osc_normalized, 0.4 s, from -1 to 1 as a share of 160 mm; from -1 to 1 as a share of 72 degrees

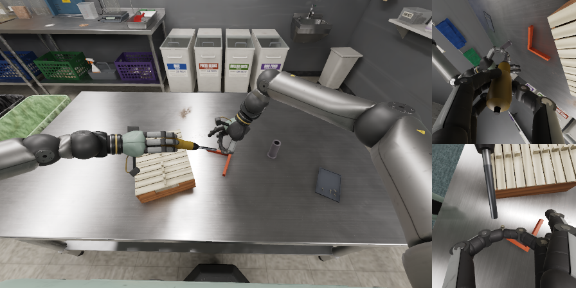R 574 -6 168, -17 50 -85, 95 32 0, 0, tips 0 -9 129, 23 78 145, 0 5 131, -23 84 143. L 508 159 269, 37 -85 -37, 47 52 -72, 30, tips 0 20 144, 23 -13 144, 0 -28 146, -23 -14 145. Base. Camera 134 4 695, 66 1 -75, 2 -100 0

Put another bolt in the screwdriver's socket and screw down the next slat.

[-0.001, 0.017, 0.004, 0.002, 0.001, -0.004, 0.99, 0.000, 0.009, -0.002, 0.000, 0.000, 0.000, 0.000, 0.000, 0.000, 0.000, 0.000, 0.000, 0.000, -0.002, 0.001, 0.000, 0.000, 0.000, 0.76, 0.000, -0.008, -0.001, 0.000, 0.000, 0.000, 0.000, -0.006, 0.001, 0.000, 0.000, 0.000, 0.000, 0.000, 0.000]
